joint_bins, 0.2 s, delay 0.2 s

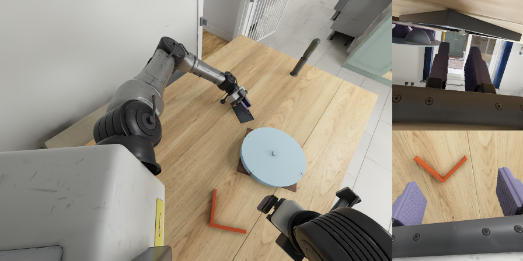R joints 85 14 -77 122 83 -99 67, 362 38 274, 13 11 -98, 64 -77 0, 94. L joints 32 79 -67 75 -8 43 -111, 469 546 42, 61 -62 -49, 71 70 -1, 23. Torso joints 539. Base. Camera 165 66 671, 4 49 -87, 100 -8 0

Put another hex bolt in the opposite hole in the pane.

128 128 128 128 128 128 128 255 129 124 128 123 124 132 128 29 128 128 128 128
